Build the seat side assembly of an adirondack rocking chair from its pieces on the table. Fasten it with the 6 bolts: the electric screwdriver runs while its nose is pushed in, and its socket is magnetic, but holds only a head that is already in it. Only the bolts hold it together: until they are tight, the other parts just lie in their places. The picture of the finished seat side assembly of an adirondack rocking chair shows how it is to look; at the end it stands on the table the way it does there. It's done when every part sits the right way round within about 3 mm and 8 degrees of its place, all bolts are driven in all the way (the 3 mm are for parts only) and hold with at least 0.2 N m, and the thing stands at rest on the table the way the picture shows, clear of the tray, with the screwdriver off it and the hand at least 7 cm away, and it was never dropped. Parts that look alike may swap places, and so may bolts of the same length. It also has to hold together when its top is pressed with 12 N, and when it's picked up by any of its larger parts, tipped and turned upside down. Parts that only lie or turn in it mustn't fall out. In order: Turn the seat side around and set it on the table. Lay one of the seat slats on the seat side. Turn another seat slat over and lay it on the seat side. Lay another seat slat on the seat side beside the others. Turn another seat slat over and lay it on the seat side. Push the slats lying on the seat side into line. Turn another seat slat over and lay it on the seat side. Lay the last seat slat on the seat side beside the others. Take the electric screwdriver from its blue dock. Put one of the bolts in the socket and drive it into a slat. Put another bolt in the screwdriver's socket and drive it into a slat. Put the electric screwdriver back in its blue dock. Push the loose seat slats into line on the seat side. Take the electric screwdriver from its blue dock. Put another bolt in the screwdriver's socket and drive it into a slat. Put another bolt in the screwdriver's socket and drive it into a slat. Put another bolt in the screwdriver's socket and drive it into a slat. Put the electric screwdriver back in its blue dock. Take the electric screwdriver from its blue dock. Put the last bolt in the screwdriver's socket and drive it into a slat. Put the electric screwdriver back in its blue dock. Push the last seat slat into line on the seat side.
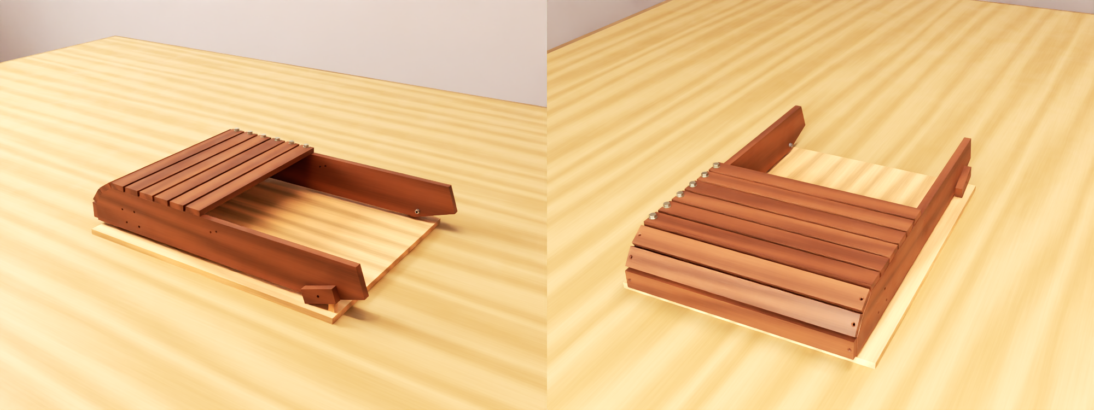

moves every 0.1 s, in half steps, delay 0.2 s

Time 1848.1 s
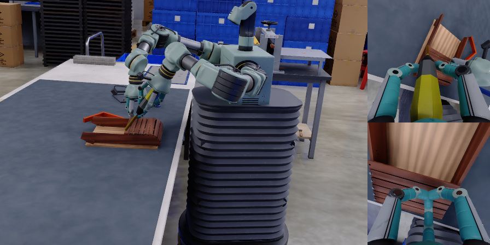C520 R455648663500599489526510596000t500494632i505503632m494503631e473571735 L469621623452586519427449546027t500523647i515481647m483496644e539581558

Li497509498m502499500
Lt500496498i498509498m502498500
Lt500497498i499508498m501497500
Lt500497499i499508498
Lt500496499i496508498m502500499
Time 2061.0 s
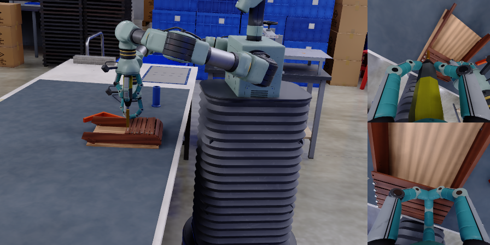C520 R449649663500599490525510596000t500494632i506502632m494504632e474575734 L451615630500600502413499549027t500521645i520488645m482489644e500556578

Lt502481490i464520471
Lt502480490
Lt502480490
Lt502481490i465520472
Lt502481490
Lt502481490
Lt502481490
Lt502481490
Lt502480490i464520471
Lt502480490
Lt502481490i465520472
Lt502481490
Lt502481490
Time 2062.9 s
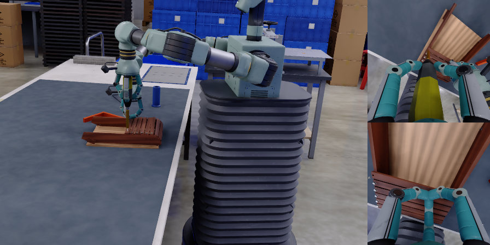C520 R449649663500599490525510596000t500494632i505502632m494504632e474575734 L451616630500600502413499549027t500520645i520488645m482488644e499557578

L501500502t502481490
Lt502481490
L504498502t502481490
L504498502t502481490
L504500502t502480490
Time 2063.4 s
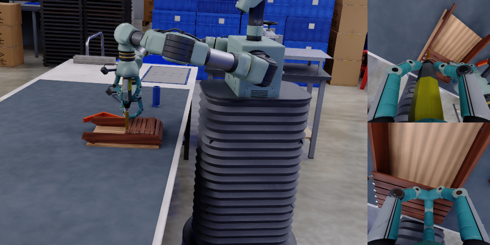C520 R449649663500599490525510596000t500494632i505502632m494504632e474575734 L450617630500600502413499549027t500521645i520488645m482489644e499558578

Lt502480490i464520471
L503500500t502481490i465520472
L503496500t502481490i465520473
Lt502481490
Lt502481490
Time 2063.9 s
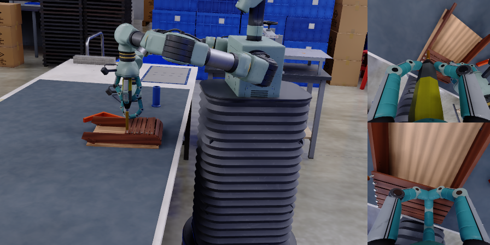C520 R450648663500599490525510596000t500494632i506502632m494504632e474575734 L451617630500600502413499549027t500521645i520488645m482489644e499558578

Lt502481490i465520472
Lt502481490
Lt502481490
Lt502480490i464520471
Lt502480490
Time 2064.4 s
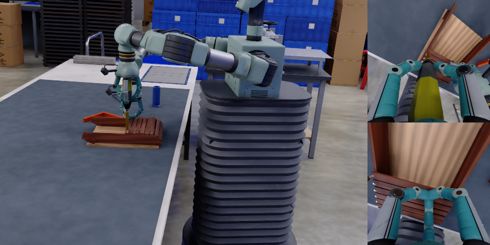C520 R449649663500599490525510596000t500494632i505502632m494504632e474575734 L451618630500600502413499549027t500521645i520488645m482489644e499558578

Lt502480490
Lt502480490i465520472
Lt502480490
Lt502480490
Lt502481490
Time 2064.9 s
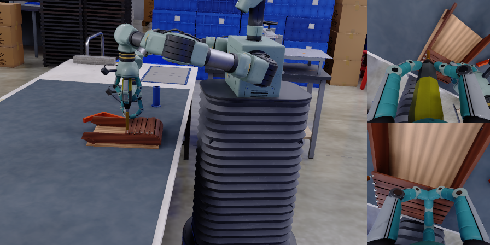C520 R449649663500599490525510596000t500494632i505502632m494504632e474575734 L451618630500600502413499549027t500521645i520488645m482489644e499558578

Lt502481490m528510483
Lt502481490
Lt502480490
Lt502480490
Lt502480490
Lt502481490
Lt502481490
L503490503t502481490
L504486502t502480490
L505480503t502480490
L507480502t502480490
L507484502t502480490
L507488502t502481490
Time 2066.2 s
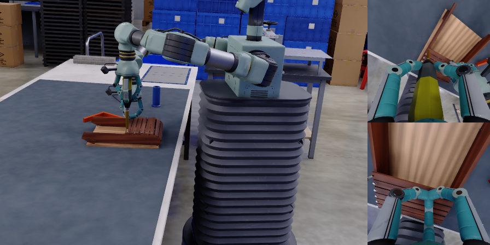C520 R449649663500599490525510596000t500494632i505502632m494504632e474575734 L451616630500600502413499549027t500521645i520488645m482489644e499557578

Lt502481490
Lt502481490
Lt502480490
Lt502480490
Lt502480490
Lt502481490
Lt502481490
Lt502481490
Lt502480490
Lt502480490
Lt502480490
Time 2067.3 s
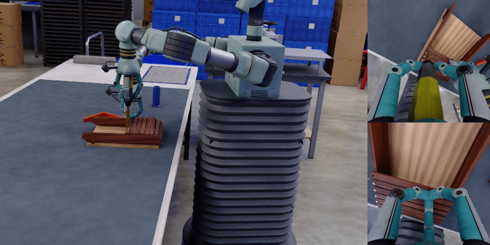C520 R449649663500599490525510596000t500494632i505502632m494504632e474575734 L451615630500600502413499549027t500521645i520488645m482489644e500556578

Lt502480490
Lt502481490
Lt502481490
Lt502481490
Lt502480490
Lt502480490
Lt502480490
Lt502480490
Lt502480490
Lt502481490
Lt502481490
Lt502481490
Lt502480490
Lt502480490
Lt502480490
Lt502480490
Lt502480490
Lt502481490
Lt502481490
Lt502481490
Lt502480490
Lt502480490
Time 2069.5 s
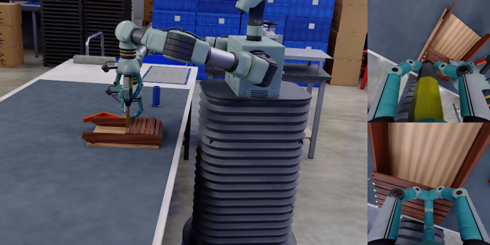C520 R449649663500599490525510596000t500494632i506502632m494504632e474575734 L451615630500600502413499549027t500521645i520488645m482489644e500556578

Lt502480490
Lt502480490
Lt502480490
Lt502481490
Lt502481490
Lt502481490
Lt502480490
Lt502480490
Lt502480490m528511483
Lt502480490
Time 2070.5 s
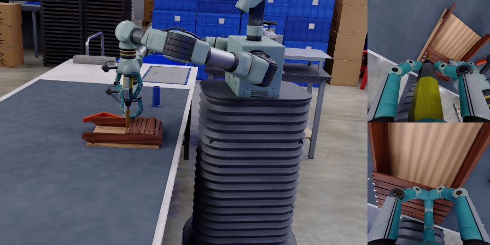C520 R449649663500599490525510596000t500494632i505502632m494504632e474575734 L451615630500600502413499549027t500521645i520488645m482489644e500556578

Lt502480490
Lt502481490m528510483
Lt502481490
Lt502481490
Lt502480490i464520471
Lt502480490
Lt502480490i465520472
Lt502480490
Lt502480490
Lt502481490
Lt502481490
Lt502481490
Lt502480490
Lt502480490i464520471
Lt502480490
Lt502480490i465520472
Lt502480490
Lt502480490
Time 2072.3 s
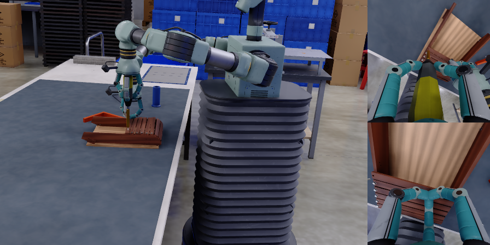C520 R449649663500599490525510596000t500494632i505502632m494504632e474575734 L451615630500600502413499549027t500521645i520488645m482489644e500556578

Lt502481490
Lt502481490
Lt502481490
Lt502480490
Lt502480490i464520471
Lt502480490
Lt502480490i465520472
Lt502480490
Lt502480490
Lt502481490
Lt502481490
Lt502480490
Lt502480490
L501498502t502480490
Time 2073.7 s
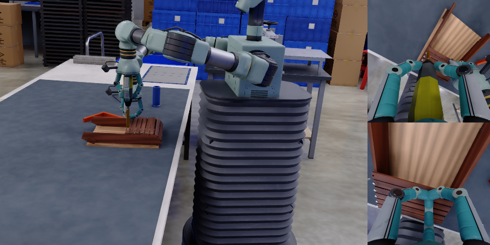C520 R449649663500599490525510596000t500494632i506502632m494504632e474575734 L451615630500600502413499549027t500521645i520488645m482489644e500556578

L501500502t502480490
L498504501t502480490
L498504501t502480490
L498504501t502480490
L500504500t502481490
Lt502481490
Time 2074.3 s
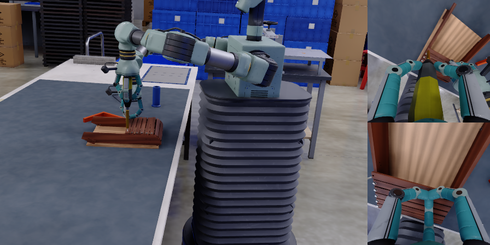C520 R449649663500599490525510596000t500494632i505502632m494504632e474575734 L451616630500600502413499549027t500521645i520488645m482489644e499557578

L503500500t502480490m527510483
L503498500t502480490
L501498502t502480490i464520471m528510483
L501498502t502480490
Lt502480490i465520472
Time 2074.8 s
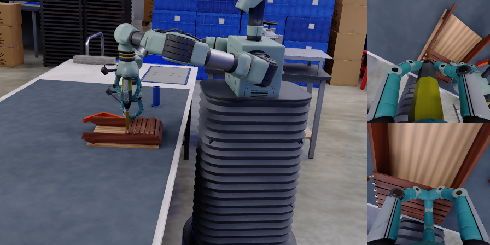C520 R449649663500599490525510596000t500494632i505502632m494504632e474575734 L451617630500600502413499549027t500521645i520488645m482489644e499558578

L503498503t502480490
L503498503t502480490
L503500503t502480490
L504500502t502481490m527510483
L505500503t502481490
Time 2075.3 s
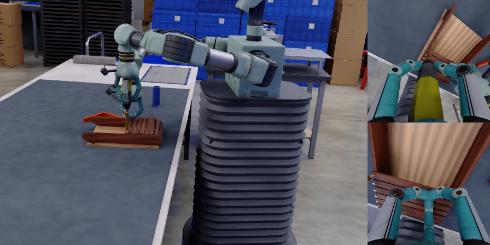C520 R449649663500599490525510596000t500494632i506502632m494504632e474575734 L450618630500600502413499549027t500521645i520488645m482489644e499558578

Lt502480490
L504498502t502480490i464521471
L503498500t502480490m528510483
Lt502480490i465520472
L501498502t502480489
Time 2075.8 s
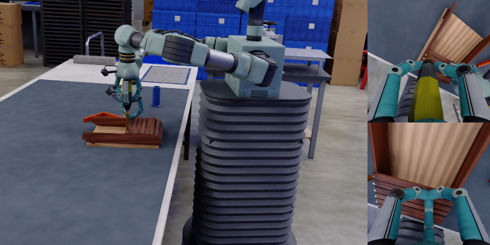C520 R449649663500599490525510596000t500494632i505502632m494504632e474575734 L451619631500600502413499549027t500521645i520488645m482489644e499559578

L501498502t502480490
L501498502t502480490
L504498502t502480490
L504498502t502480490
L503494500t502480490
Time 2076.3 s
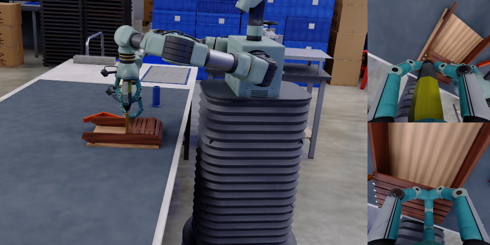C520 R449649663500599490525510596000t500494632i506502632m494504632e474575734 L450619630500600502413499549027t500521645i520488645m482489644e499559578

Lt502480490i465520473
Lt502480490
Lt502480490i465520472
Lt502480490
Lt502480490
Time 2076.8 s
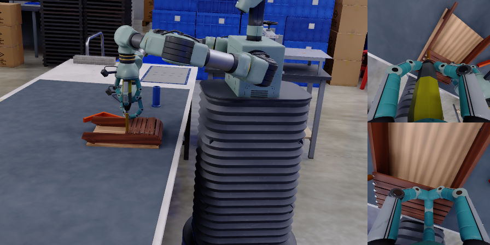C520 R449649663500599490525510596000t500494632i506502632m494504632e474575734 L450619630500600502413499549027t500521645i520488645m482489644e499559578

Lt502480490
Lt502480490
Lt502480490
Lt502480490
Lt502480490m527510484
